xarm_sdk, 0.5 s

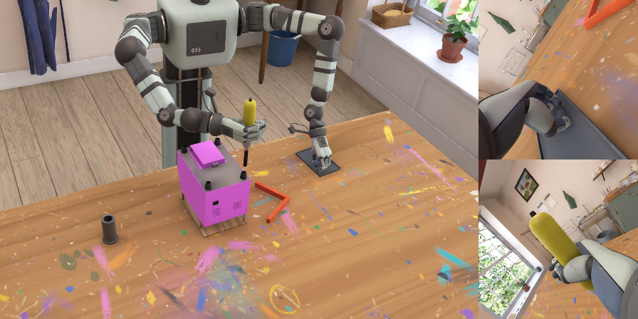R 676 -19 371, 2 100 5, 100 -2 1, 0, tips 12 48 97, 18 37 103, 4 32 100, -9 37 101. L 520 302 1, 11 -1 -99, -99 1 -11, 3, tips 14 -28 90, 15 -50 91, 6 -37 62, -8 -34 55. Base. Camera 1753 -579 1218, -71 32 -63, 37 93 7
right.set_servo_cartesian([676.1, -18.9, 370.6, 7.1, -87.2, -98.1])
right.set_gripper_position(0)
right.move_thumb(11.7, 47.6, 96.5)
right.move_index(17.6, 37.1, 102.6)
right.move_middle(4.2, 32.2, 100.2)
right.move_ring(-9.4, 37.1, 100.6)
left.set_servo_cartesian([519.5, 301.7, 0.8, -173.8, -0.4, -90.6])
left.set_gripper_position(27)
left.move_thumb(14.5, -28.3, 89.9)
left.move_index(15.1, -50.1, 91.2)
left.move_middle(5.6, -36.8, 62.4)
left.move_ring(-8.2, -33.8, 55.5)
base.move(0.0, 0.0, 0.0)

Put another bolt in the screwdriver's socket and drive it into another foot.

right.set_servo_cartesian([649.2, 19.8, 395.5, 7.7, -87.5, -98.6])
right.set_gripper_position(4)
right.move_thumb(17.5, 63.3, 87.6)
right.move_index(15.3, 23.2, 95.0)
right.move_middle(4.6, 31.6, 99.6)
right.move_ring(-9.7, 35.7, 99.9)
left.set_servo_cartesian([519.3, 301.6, -1.6, -173.8, -0.4, -90.7])
left.set_gripper_position(0)
left.move_thumb(15.0, -34.6, 88.0)
left.move_index(15.9, -44.0, 89.1)
left.move_middle(5.6, -36.8, 57.5)
left.move_ring(-8.2, -33.8, 50.9)
base.move(0.0, 0.1, 0.0)
